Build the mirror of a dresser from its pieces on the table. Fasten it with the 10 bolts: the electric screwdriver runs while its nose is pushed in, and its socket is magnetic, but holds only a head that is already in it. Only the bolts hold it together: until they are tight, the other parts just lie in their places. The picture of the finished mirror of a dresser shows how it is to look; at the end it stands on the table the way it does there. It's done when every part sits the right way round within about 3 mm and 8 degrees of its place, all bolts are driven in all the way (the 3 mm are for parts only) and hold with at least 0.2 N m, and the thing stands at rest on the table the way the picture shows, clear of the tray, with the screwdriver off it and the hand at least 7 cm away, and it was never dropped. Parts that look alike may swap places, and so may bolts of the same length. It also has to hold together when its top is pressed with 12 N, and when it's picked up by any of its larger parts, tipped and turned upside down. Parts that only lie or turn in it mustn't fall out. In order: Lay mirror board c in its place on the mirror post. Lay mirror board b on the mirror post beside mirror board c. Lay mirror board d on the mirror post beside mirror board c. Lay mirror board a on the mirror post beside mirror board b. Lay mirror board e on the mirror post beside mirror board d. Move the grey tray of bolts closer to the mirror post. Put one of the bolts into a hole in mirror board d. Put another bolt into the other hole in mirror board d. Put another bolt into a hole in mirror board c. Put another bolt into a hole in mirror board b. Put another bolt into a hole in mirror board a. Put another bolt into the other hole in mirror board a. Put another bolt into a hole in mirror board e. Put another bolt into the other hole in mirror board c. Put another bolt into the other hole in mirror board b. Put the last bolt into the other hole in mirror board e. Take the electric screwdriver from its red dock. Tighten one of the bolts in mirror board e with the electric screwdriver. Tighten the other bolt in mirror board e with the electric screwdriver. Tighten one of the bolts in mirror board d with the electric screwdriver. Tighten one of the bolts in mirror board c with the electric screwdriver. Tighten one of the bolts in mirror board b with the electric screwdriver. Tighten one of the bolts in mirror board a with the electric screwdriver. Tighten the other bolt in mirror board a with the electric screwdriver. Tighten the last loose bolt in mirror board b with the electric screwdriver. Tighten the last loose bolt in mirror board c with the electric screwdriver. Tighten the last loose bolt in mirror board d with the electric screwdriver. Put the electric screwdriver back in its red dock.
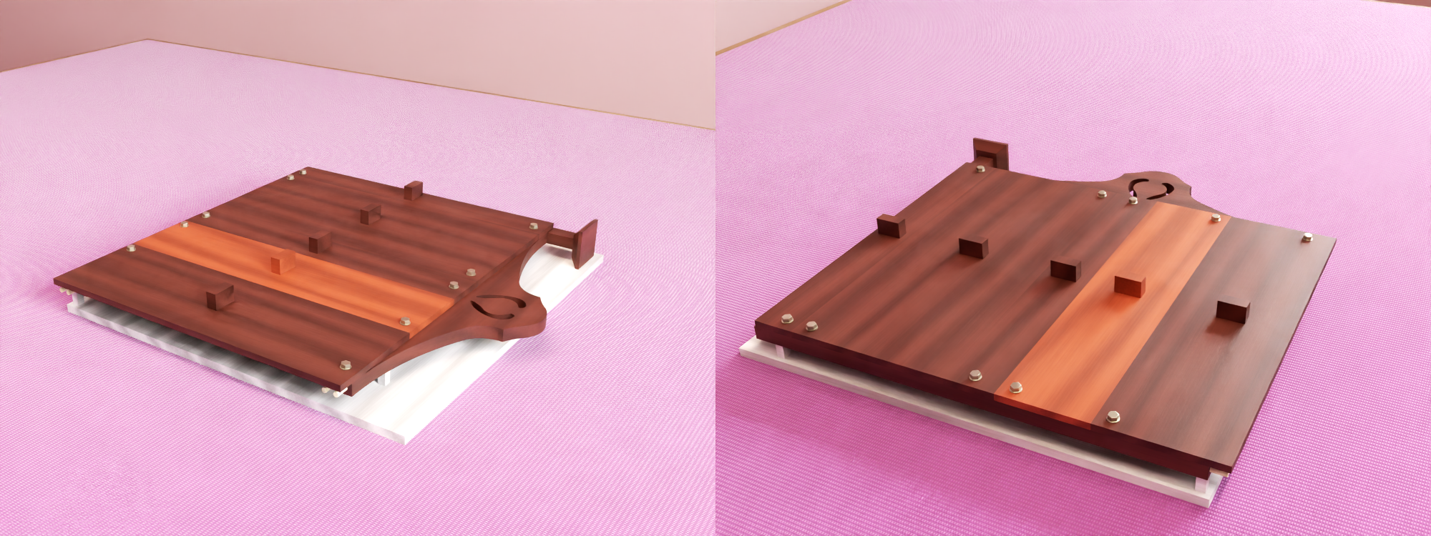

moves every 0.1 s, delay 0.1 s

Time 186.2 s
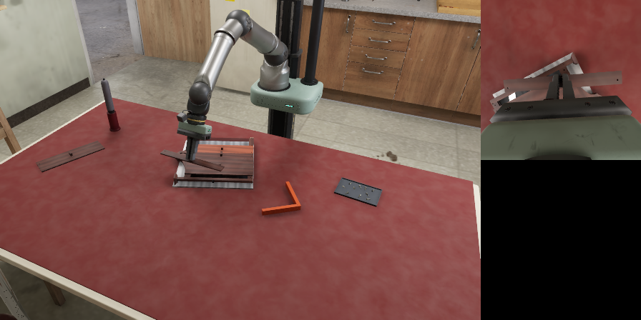C535 R458691520485591461407500537007e498599618

R538507485500483499500
R534511486500484500500
R527513489500487500500
R520514494500491500500
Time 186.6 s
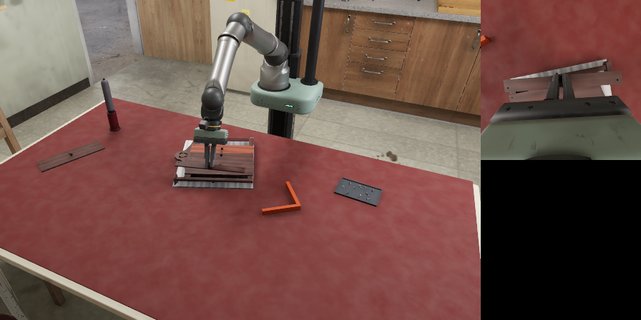C535 R475694513496591459401501511007e498602616

R511514499500495500500
R504513503
R500511504
R499508502
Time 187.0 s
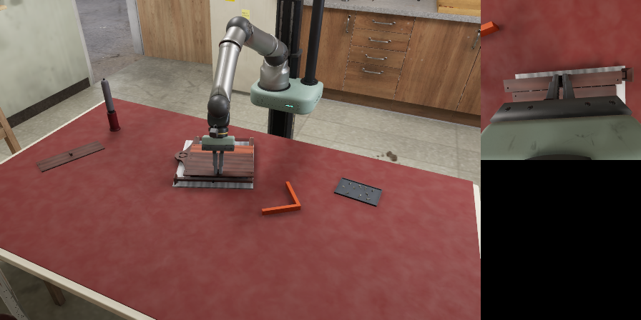C535 R481700512500591459400501502007e498604614

hold
hold
hold
hold
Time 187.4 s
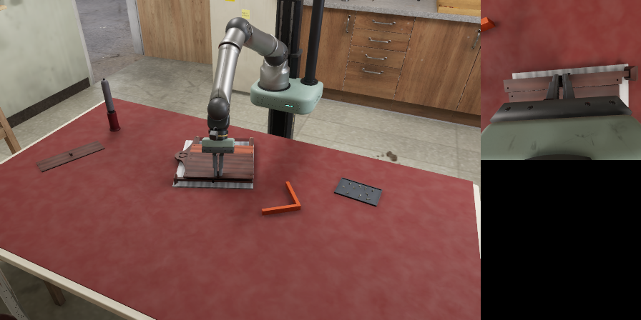C535 R481702512500591459400501502007e498605614

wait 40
R500501501
R500502501
R499503501
R499504501
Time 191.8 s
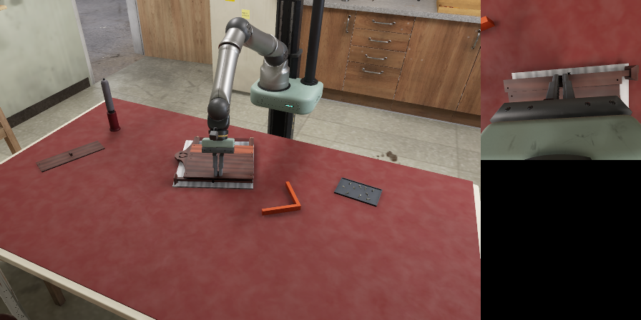C535 R481703513500591459400501502007e498605614

R499503501
hold
R500501500
hold
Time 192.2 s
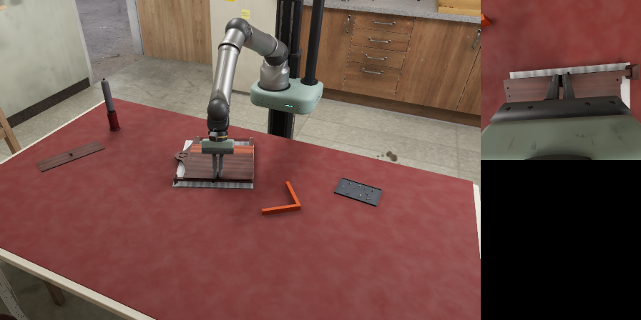C535 R480704513500591459400501502007e497605614

R500501501
hold
R500501501
R500502500500500500500
hold
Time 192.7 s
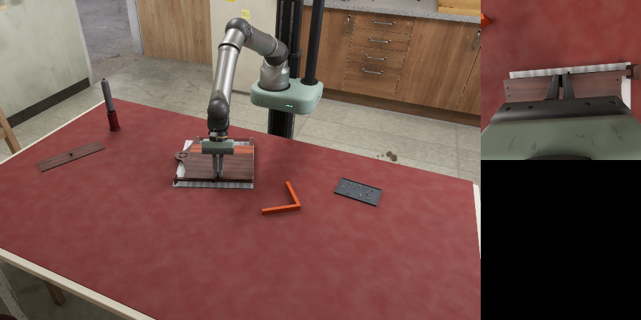C535 R480704513500591458400501502007e497605614

R500502500
R500502500
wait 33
R500502500500500500517
hold
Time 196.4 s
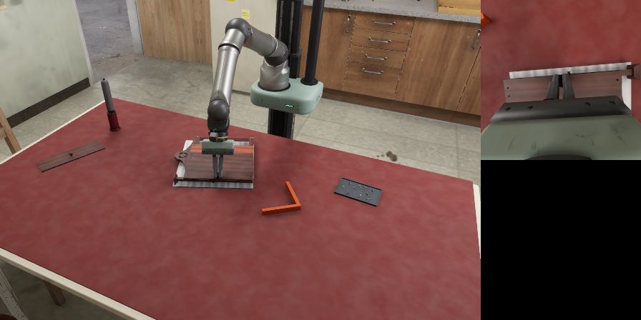C535 R480704513500591458400501502007e497605614

R500501500
hold
hold
R500498500
R500494501
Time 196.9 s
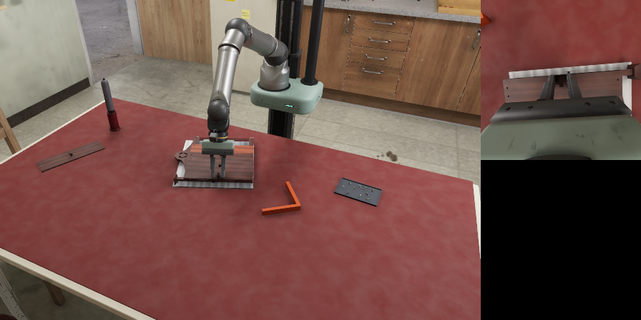C535 R480705513500591458400501502024e497606614

R501487503
R502482505
R503477509
R505473512
